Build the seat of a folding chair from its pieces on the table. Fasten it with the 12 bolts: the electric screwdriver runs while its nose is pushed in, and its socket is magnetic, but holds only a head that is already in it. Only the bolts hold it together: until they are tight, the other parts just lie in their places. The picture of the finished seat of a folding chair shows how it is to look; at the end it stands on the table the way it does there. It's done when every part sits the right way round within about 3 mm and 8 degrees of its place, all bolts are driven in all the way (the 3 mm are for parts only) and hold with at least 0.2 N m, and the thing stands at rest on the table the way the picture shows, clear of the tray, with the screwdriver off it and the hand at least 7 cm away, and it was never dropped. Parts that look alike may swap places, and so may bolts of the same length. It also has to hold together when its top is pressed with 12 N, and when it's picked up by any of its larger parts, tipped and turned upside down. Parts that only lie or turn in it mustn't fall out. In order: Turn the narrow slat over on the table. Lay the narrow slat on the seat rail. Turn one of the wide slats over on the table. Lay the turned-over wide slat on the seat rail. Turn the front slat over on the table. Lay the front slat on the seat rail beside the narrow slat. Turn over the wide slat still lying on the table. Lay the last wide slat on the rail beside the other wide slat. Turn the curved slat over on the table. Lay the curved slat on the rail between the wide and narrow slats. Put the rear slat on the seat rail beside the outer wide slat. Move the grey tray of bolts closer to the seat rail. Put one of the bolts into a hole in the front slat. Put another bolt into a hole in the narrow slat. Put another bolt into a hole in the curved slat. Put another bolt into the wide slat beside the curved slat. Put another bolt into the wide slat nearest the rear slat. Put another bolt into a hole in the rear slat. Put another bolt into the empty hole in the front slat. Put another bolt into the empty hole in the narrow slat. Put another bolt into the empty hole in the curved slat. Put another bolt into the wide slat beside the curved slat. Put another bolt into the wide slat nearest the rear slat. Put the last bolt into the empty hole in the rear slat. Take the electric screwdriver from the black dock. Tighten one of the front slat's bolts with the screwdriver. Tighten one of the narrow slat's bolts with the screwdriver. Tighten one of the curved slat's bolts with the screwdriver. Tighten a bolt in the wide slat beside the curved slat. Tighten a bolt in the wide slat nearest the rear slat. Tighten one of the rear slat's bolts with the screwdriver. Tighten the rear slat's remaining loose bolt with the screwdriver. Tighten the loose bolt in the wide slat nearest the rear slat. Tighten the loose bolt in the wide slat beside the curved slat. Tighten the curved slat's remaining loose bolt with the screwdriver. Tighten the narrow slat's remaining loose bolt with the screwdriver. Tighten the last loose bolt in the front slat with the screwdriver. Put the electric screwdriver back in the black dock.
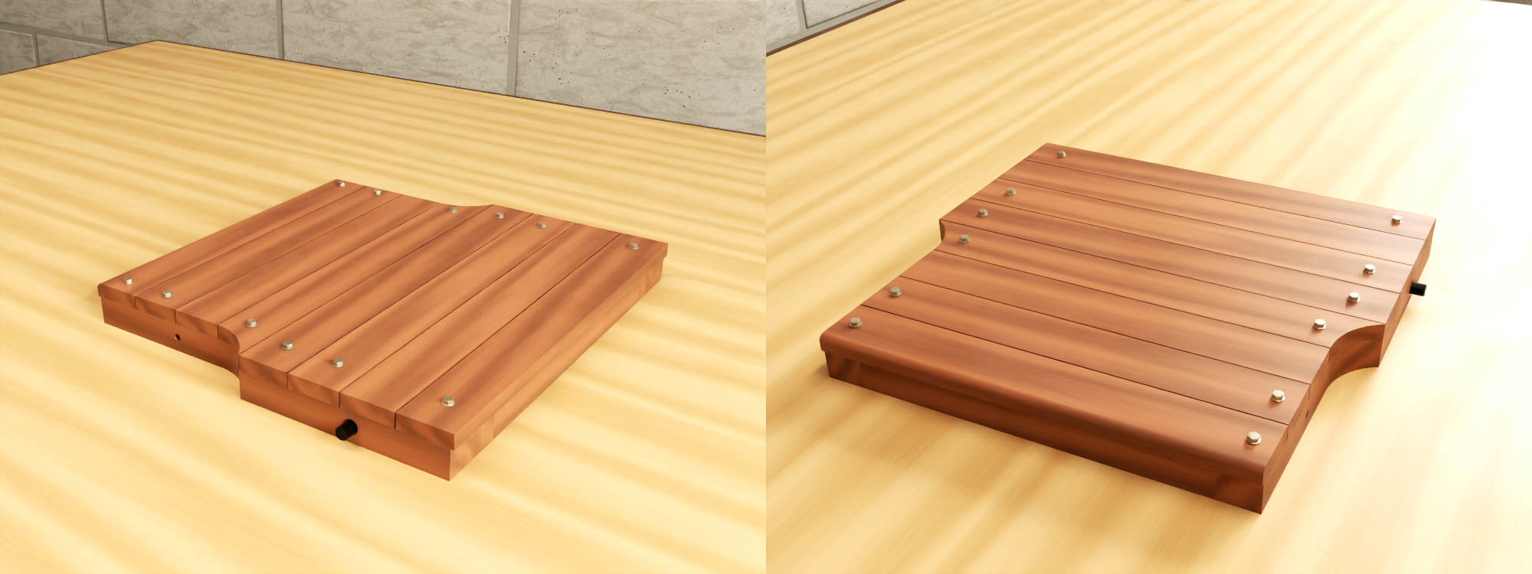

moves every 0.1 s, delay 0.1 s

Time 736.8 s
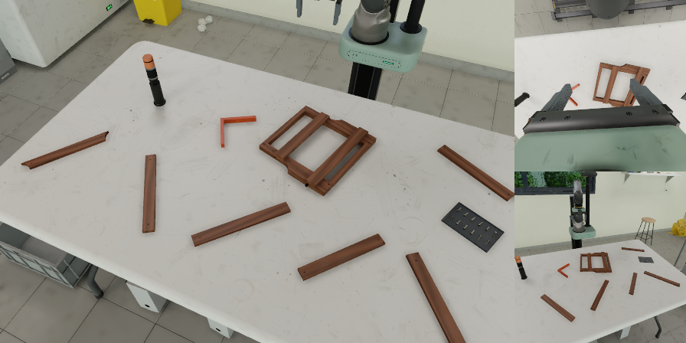C551 R540685554499600500591501458110e596618626

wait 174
R500502500
R500508500e500508500
R500516500e500517500
R500522500e500524500
R500524500e500525500
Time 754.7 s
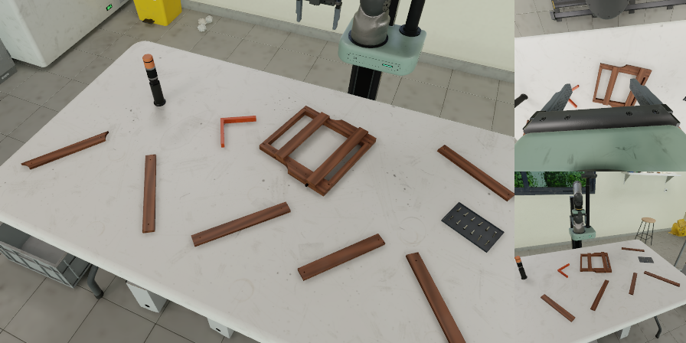C551 R540689554499600500591501458110e596621626

R500522500e500524500
R500516500e500519500
R500508500
hold
hold
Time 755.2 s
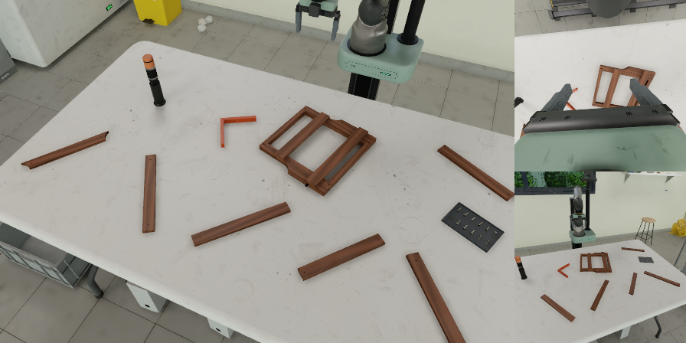C551 R540698554499600500591501458110e596631626

hold
hold
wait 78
B500502500
B500508500
B500518500
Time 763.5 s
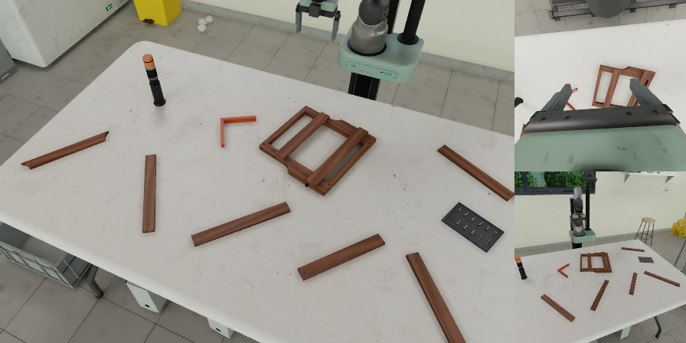C551 R540699554499600500591501458110e596631626

B500529500
B500538500
B500547500
B500554500
B500560500
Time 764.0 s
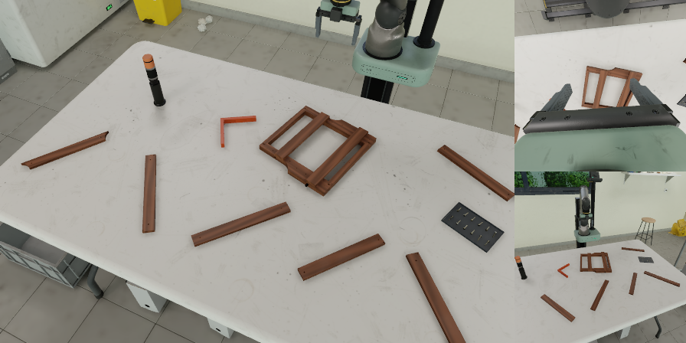C551 R555699547499600500591500458110e611631619

B500563500
B500566500
B500566500
B500565500
B499562500
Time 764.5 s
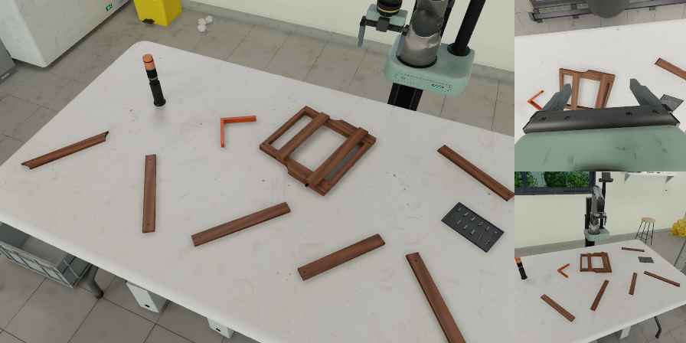C551 R587699532499600500591501458110e643631604

B499557500
B501551500
B501544500
B499535500
B499525500
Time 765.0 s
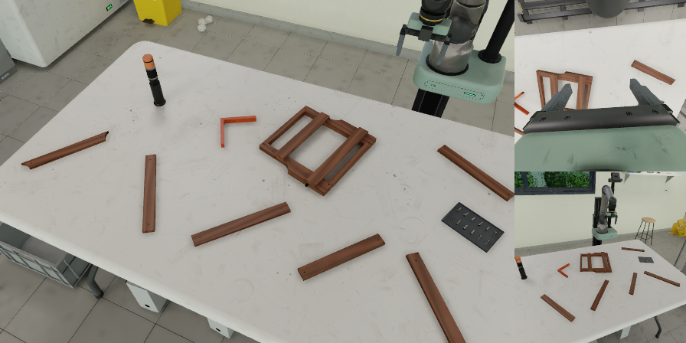C551 R617699519499600500591501458110e671631591

B500514500
hold
hold
hold
hold
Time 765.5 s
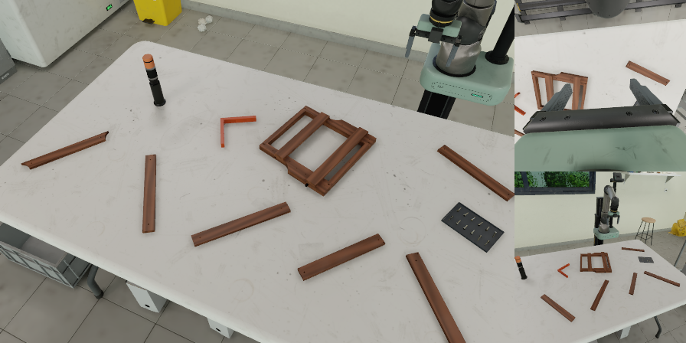C551 R621699517499600500591501458110e677631589

hold
hold
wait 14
R500501500500501500482
R502506499502505499500
R505512497504510497479
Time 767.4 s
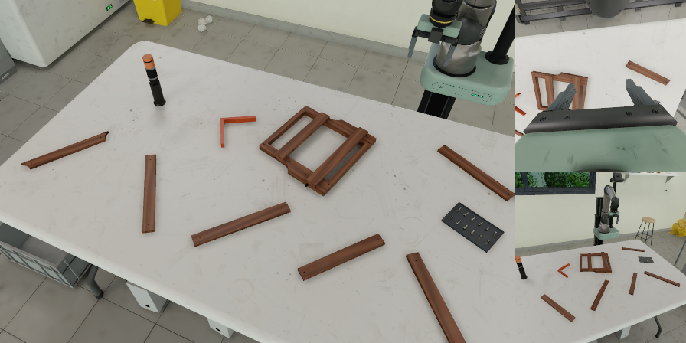C551 R621699517499600500590501456092e677631589

R507516495506514496500
R508518494507516495482
R509518494507517495500
R509518495506517494500
R509518495505517494500
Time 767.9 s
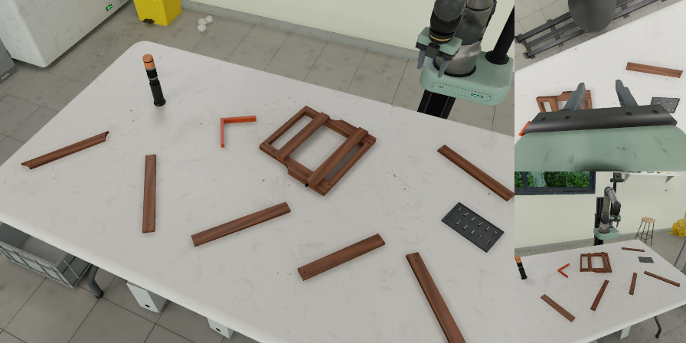C551 R626708514510599511574500433056e672633582

R508518494505517494500
R509518494505517493500
R509518494505517493500
R509518493504517493500
R510517493503516492500
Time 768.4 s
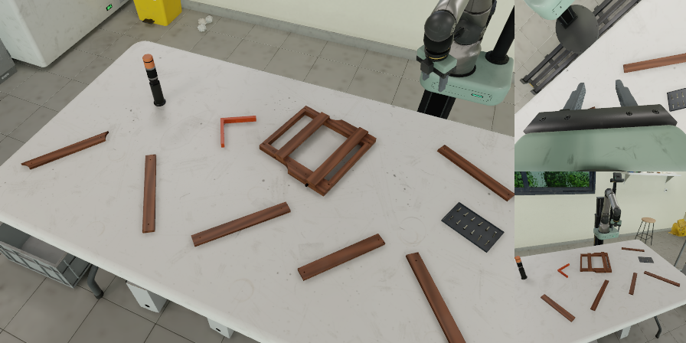C551 R630718511526595515548501412056e666636575

R510517494503516492500
R509518494503517492500
R509518493502517492500
R509517492501517492500
R509517491501517492500
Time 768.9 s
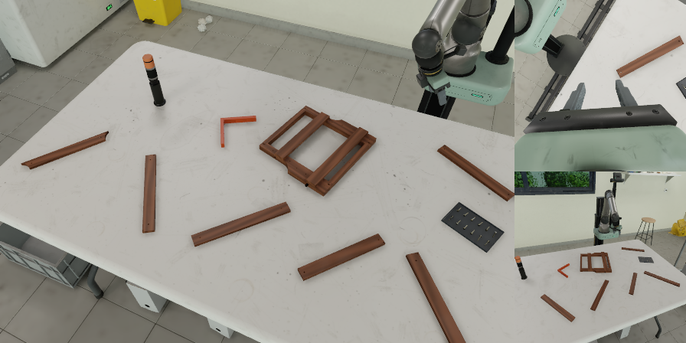C551 R636728508544589509518500402056e660639570

R509517491500517492500
R509517491499517492500
R509516492499517492500
R508516491499517492500
R508516491498517492500
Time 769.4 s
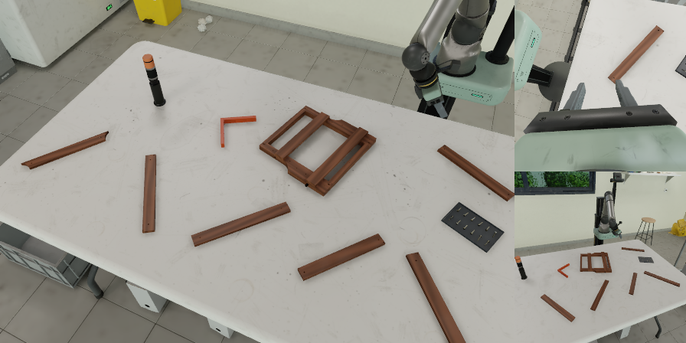C551 R641737504556582494489500401056e656641568

R508516491498517492500
R507517491497517492500
R507517491496517492500
R507516491496517492500
R507516490496517493500
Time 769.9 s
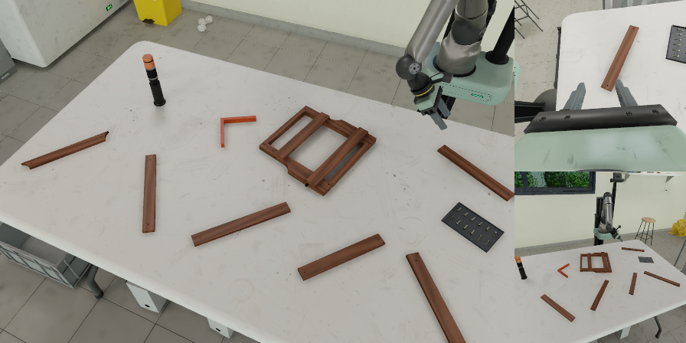C551 R645747498563571468455500411056e652643567

R506516490495517494500
R505516490495517494500
R505517489494517494500
R506517489494517494500
R505517491494516494500
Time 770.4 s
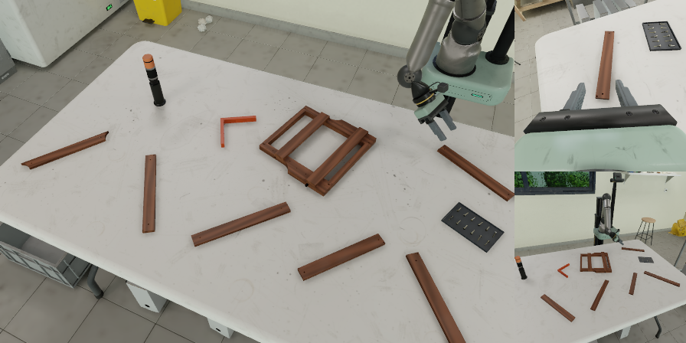C551 R649756492557559442429500430056e647646567

R503516494496510496500
R501515498498505499500
R501508499
R501502500500501500500
hold
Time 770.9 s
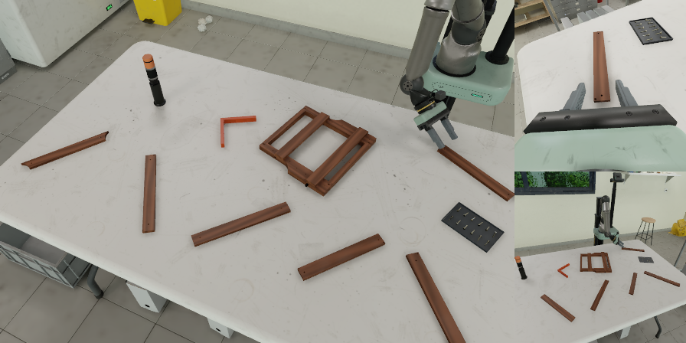C551 R650763490551553432420501440056e641650564

hold
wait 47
R500502500
R499509500
R499517500
R500519501
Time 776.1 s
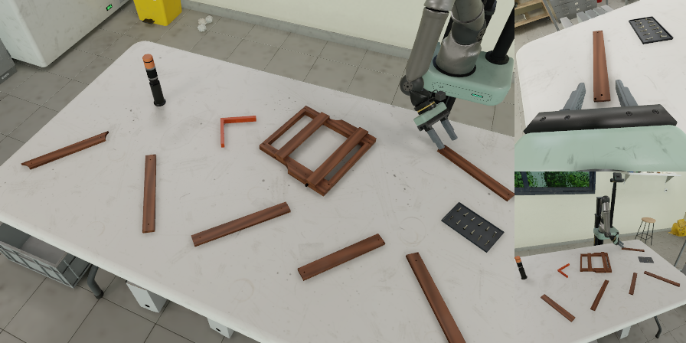C551 R650764490550554432420501441056e640651564

R500516501
R500509500
R500503500500499500500
hold
hold
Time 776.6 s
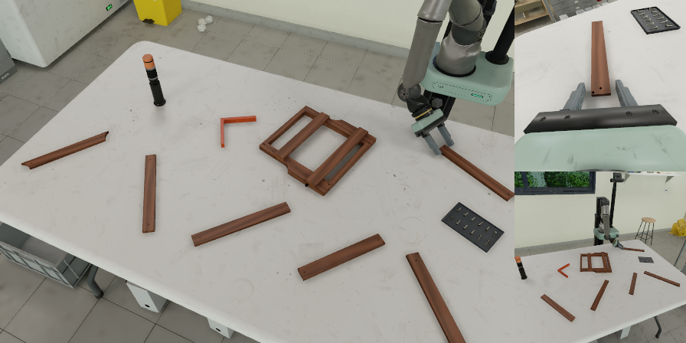C551 R650771491551553432420501440056e636656561

hold
R500500500500500500466
hold
hold
hold
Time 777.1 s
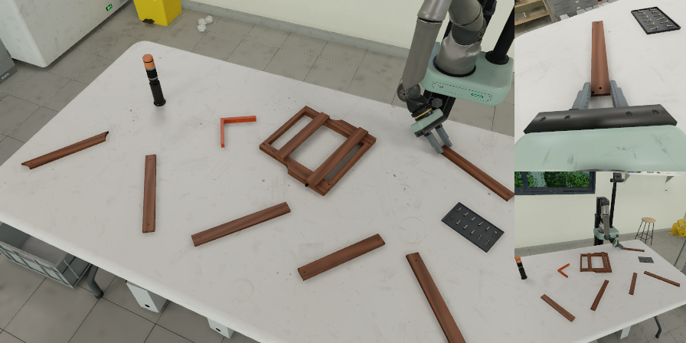C551 R650771491551553433420501440035e636656561

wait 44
R500497500
R500490500
R498486498
R495488492
R491491482
R485493470
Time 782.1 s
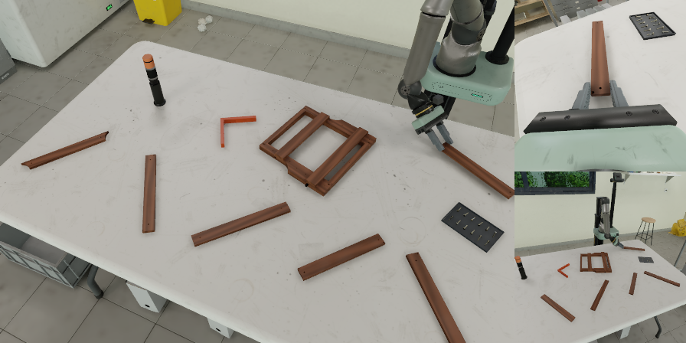C551 R649767489551554433420501440035e639653562

R479495462
R476495459
R476495458
R477495459
R478495461
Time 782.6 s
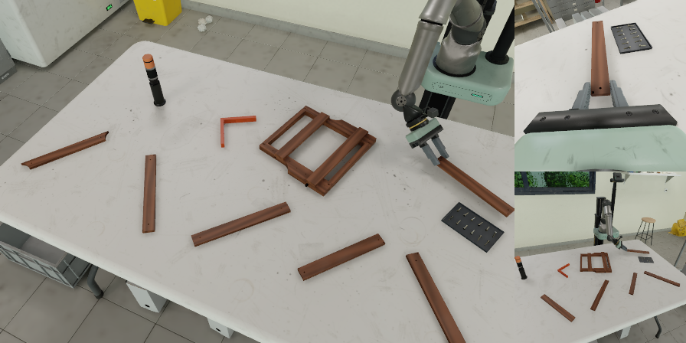C551 R638764469551554433420501440035e637659554

R480496464
R483497470
R488497479
R493498488
R497499494
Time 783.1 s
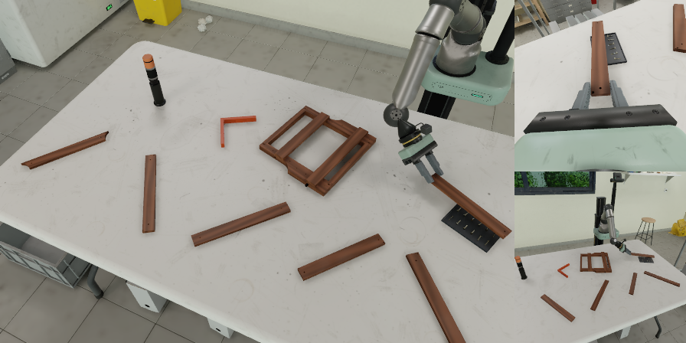C551 R629762452551554433420501440035e635667546

hold
hold
hold
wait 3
B500502500
B500510500
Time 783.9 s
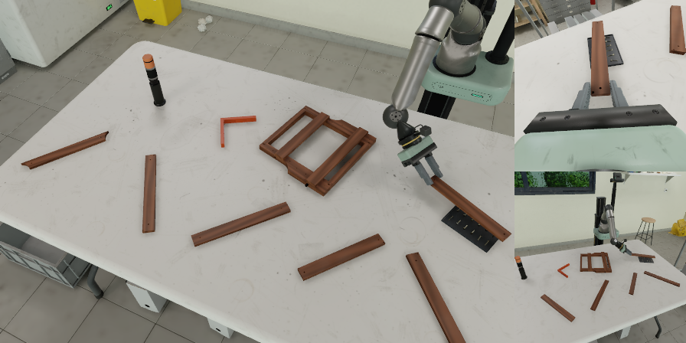C551 R628762450551554433420501440035e635668545

R500500500 B500523500
B500537500
B500548500
B500556501
B500560501
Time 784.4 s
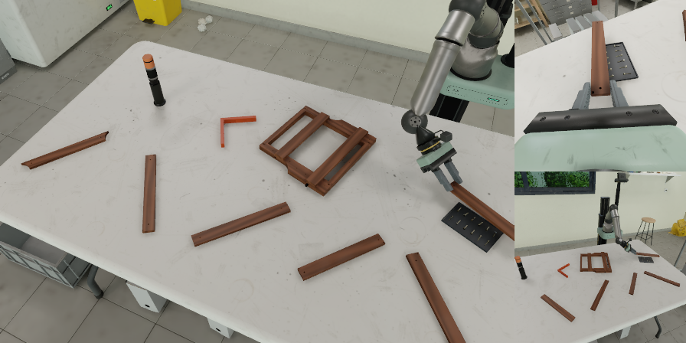C551 R644762442551554433420501440035e648668539

B500561500
B500558500
B500551500
B500542500
B500531500
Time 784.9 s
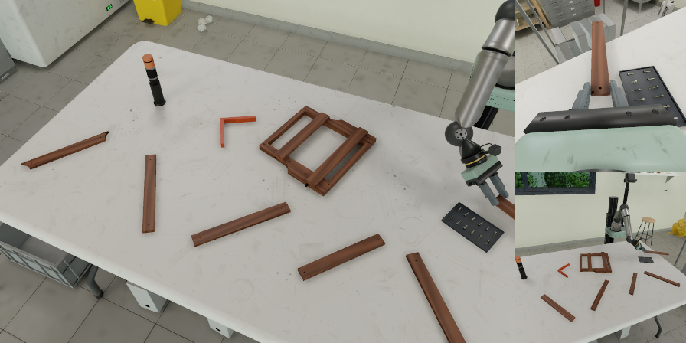C551 R671762430551554433420501440035e677668526

B500518501
hold
hold
hold
hold
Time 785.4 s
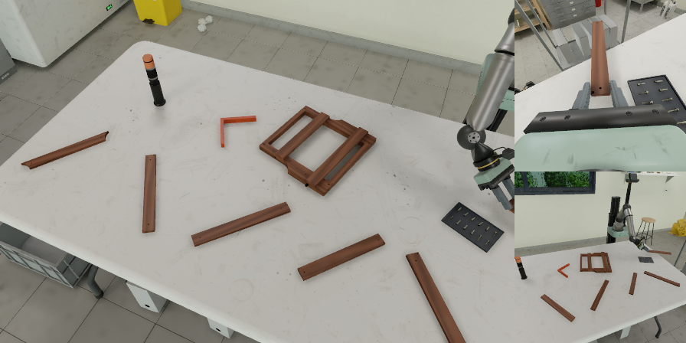C551 R679762426551554433420501440035e685668522

hold
hold
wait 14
R499500499500501500500
R495499492500505500500
R490499484500510500500
